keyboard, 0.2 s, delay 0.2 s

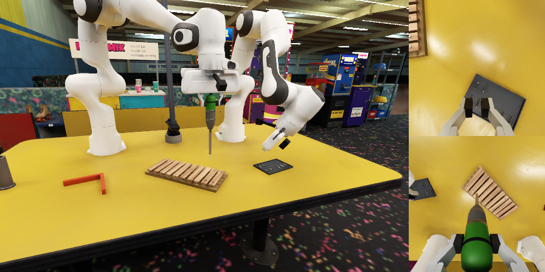R 23 102 709, 0 100 2, -95 1 -31, 36. L 265 300 794, -46 83 30, 55 0 83, 12. Camera 401, 0 30 95, 100 -1 0

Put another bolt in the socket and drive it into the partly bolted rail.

R> a25 f16 s14 x36 L> d13 f6 k7 e9 l6
